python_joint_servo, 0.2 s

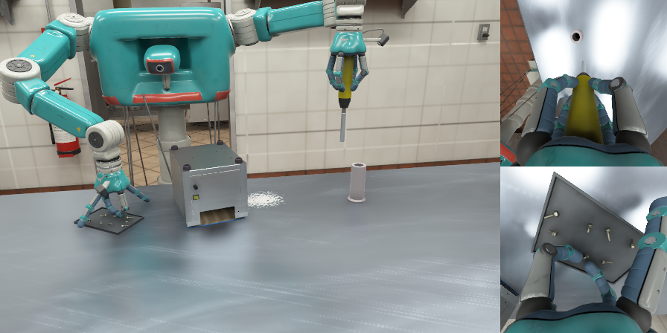R joints 66 30 -87 77 75 -66 -157, 468 -134 768, 0 0 -100, -76 -65 0, 8, tips 0 -11 112, 96 0 108, 0 10 111, -96 0 109. L joints 76 76 -63 80 -84 97 65, 502 456 1082, -1 0 -100, 71 70 0, 25, tips 0 18 122, 19 0 123, 0 -20 123, -20 0 123. Torso joints 489. Base. Camera 1456 86 1229, -93 13 -33, 14 99 -2
right.servo_j([1.150, 0.519, -1.527, 1.336, 1.300, -1.154, -2.741])
right.gripper.move(0.008)
right.move_thumb(0.000, -0.011, 0.112)
right.move_index(0.096, 0.000, 0.108)
right.move_middle(0.000, 0.010, 0.111)
right.move_ring(-0.096, 0.000, 0.109)
left.servo_j([1.323, 1.324, -1.105, 1.390, -1.466, 1.688, 1.138])
left.gripper.move(0.025)
left.move_thumb(0.000, 0.018, 0.122)
left.move_index(0.019, 0.000, 0.123)
left.move_middle(0.000, -0.020, 0.123)
left.move_ring(-0.020, 0.000, 0.123)
torso.move(0.489)
base.move(0.000, 0.000, 0.000)

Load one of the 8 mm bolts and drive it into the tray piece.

right.servo_j([1.142, 0.512, -1.530, 1.323, 1.294, -1.146, -2.745])
right.move_middle(0.000, 0.011, 0.111)
right.move_ring(-0.097, 0.000, 0.108)
left.servo_j([1.324, 1.325, -1.105, 1.391, -1.466, 1.690, 1.140])
left.gripper.move(0.010)
left.move_thumb(0.000, -0.009, 0.104)
left.move_index(-0.020, -0.002, 0.094)
left.move_middle(0.000, 0.019, 0.091)
left.move_ring(0.019, -0.002, 0.094)
